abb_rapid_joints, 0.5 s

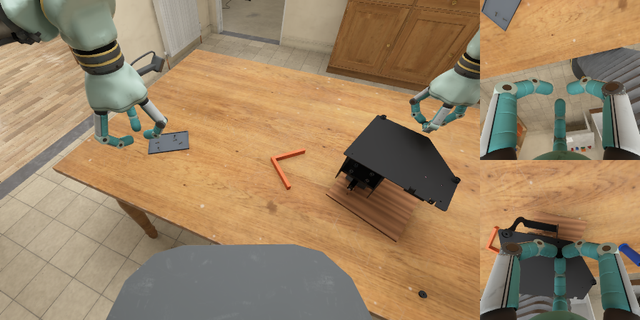R joints 105 58 -107 70 -116 108 -50, 536 -485 227, -1 0 -100, -89 -45 1, 9, tips 0 -13 131, 11 6 130, -11 6 130. L joints 106 44 -87 115 -115 120 -66, 429 197 303, 0 0 -100, -13 -99 0, 24, tips 0 20 132, 17 -10 133, -18 -10 132. Torso joints 354. Base. Camera 103 -2 623, 63 -1 -77, -1 -100 0
T_ROB_R: MoveAbsJ [105.1,57.7,-106.7,70.3,-115.8,108.3,-50.0], vmax, fine, tool0;
T_ROB_R: g_MoveTo 9.3;
T_ROB_R: Set_thumb [0.0,-13.4,130.8];
T_ROB_R: Set_index [10.6,6.2,130.3];
T_ROB_R: Set_middle [-10.6,6.3,130.1];
T_ROB_L: MoveAbsJ [105.9,44.3,-87.3,114.9,-114.9,120.3,-66.4], vmax, fine, tool0;
T_ROB_L: g_MoveTo 24.4;
T_ROB_L: Set_thumb [0.0,20.0,132.4];
T_ROB_L: Set_index [17.3,-10.5,132.6];
T_ROB_L: Set_middle [-17.7,-10.1,132.3];
Set_torso [353.6];
Set_base [0.0,0.0,0.0];

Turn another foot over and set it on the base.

T_ROB_R: MoveAbsJ [104.5,57.7,-106.4,70.5,-115.7,107.5,-49.6], vmax, fine, tool0;
T_ROB_R: g_MoveTo 0.0;
T_ROB_R: Set_thumb [0.0,-10.6,129.1];
T_ROB_R: Set_index [7.0,4.3,127.9];
T_ROB_R: Set_middle [-7.6,4.4,128.1];
T_ROB_L: g_MoveTo 24.0;
T_ROB_L: Set_index [17.1,-10.4,132.4];
T_ROB_L: Set_middle [-17.7,-10.0,132.4];
